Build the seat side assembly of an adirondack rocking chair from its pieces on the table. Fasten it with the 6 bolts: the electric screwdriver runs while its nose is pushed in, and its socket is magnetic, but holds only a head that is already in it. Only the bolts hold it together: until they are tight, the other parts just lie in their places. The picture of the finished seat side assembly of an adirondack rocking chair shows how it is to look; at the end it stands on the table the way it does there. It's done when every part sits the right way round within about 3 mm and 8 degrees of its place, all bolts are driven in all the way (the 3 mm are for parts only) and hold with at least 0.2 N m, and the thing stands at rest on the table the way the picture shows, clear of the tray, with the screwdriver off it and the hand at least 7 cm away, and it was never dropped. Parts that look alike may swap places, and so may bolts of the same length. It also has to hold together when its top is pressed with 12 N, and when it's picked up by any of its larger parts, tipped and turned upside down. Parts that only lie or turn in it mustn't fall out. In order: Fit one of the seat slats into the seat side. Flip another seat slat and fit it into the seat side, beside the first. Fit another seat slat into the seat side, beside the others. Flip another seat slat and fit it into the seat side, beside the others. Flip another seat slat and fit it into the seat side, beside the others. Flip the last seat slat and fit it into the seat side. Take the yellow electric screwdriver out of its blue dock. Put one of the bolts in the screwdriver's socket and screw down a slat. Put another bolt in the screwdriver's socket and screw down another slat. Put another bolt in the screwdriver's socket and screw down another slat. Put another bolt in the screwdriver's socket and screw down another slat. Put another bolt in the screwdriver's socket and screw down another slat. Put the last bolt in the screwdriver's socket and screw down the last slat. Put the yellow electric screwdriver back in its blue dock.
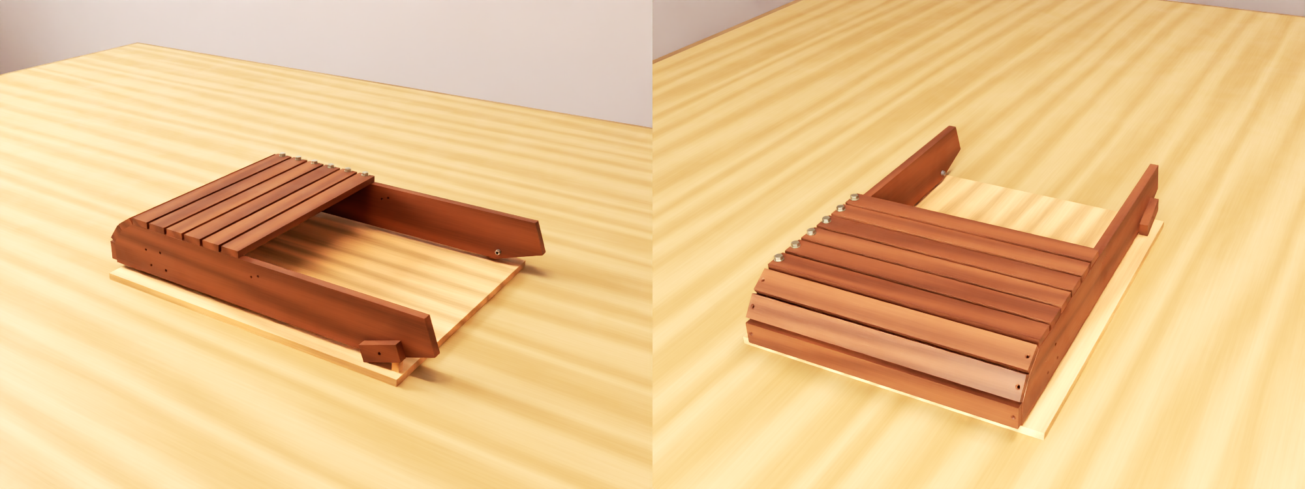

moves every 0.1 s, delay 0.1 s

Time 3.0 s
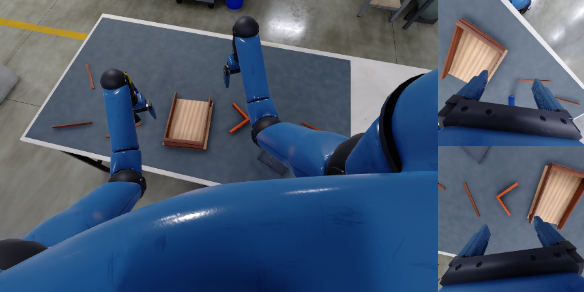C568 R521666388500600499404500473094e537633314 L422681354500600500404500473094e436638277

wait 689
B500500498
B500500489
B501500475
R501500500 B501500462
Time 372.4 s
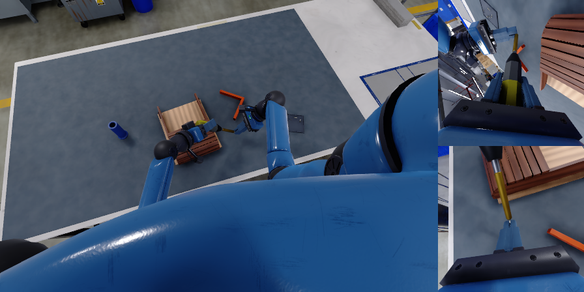C568 R521706351444581483472501596002e550648281 L492676346556547568427567514038e445649228

L498500498
L500500497
L502499498
R500501499 L502498499
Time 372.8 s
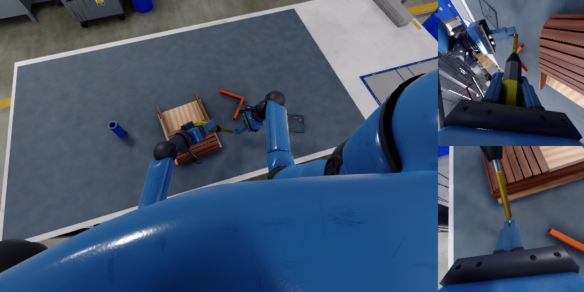C568 R521706351444581483472501596002e550648281 L492676346556547568427566514038e445649227

R500500500
R500499500 L500499501
L500499501
hold
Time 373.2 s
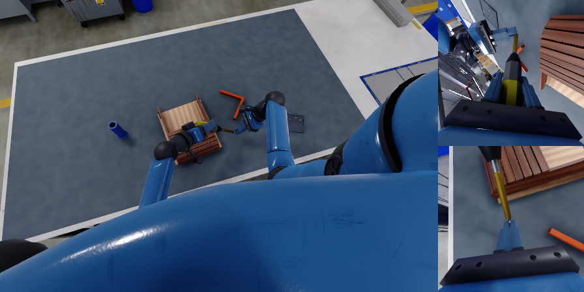C568 R521706351444581483472501596002e550648281 L492676346556547568427566514038e445649227

hold
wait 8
L502501500
L503502501
L503503501
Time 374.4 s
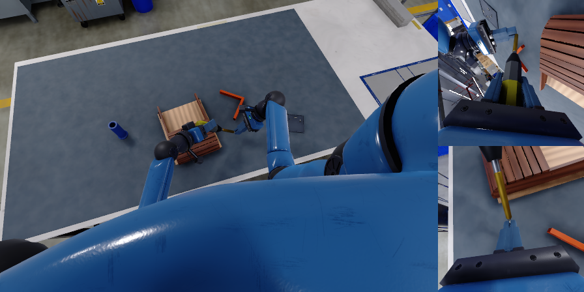C568 R521706351445582483472501596002e550648281 L493676346556547568427566514038e445649227

L503502501
hold
hold
L501501499
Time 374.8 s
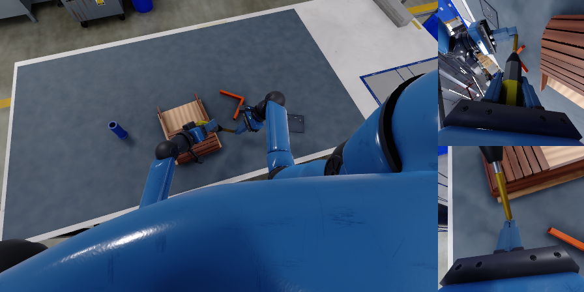C568 R521707351445582483472501596001e550648281 L493676346556547568427567514038e445649228

L500500499
hold
L500500500
hold
hold
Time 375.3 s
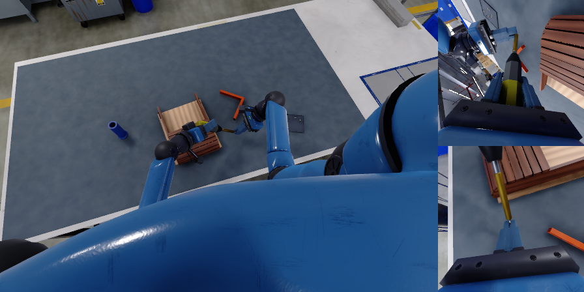C568 R521706351445582483472501596002e550648281 L493676346556547568427567514038e445649228

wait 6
L502501500
hold
L502502500
L503503501
hold
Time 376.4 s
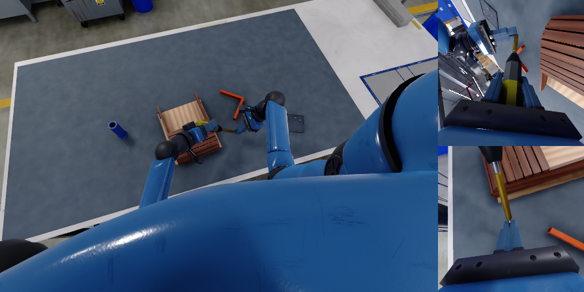C568 R521706351445582483472501596002e550648281 L493676346556547568427567514038e445649228

hold
L501500500
L499498499
hold
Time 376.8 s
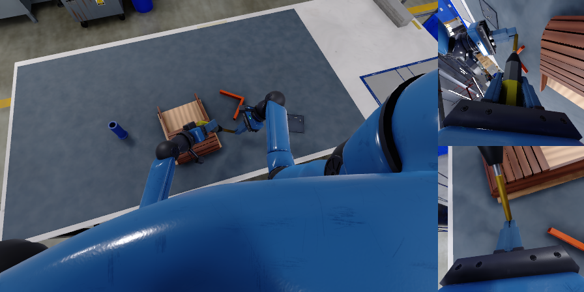C568 R521706351445582483472501596002e550648281 L493677346556547568427566514038e445649228

hold
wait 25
R499500499500500501514
R499500499500500501509
R500499500500500500500
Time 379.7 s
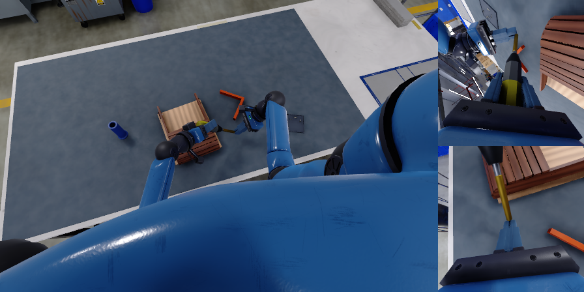C568 R521706351444581483472501596002e550648281 L493677346556547568427566514038e445649228

R500499500
hold
hold
hold
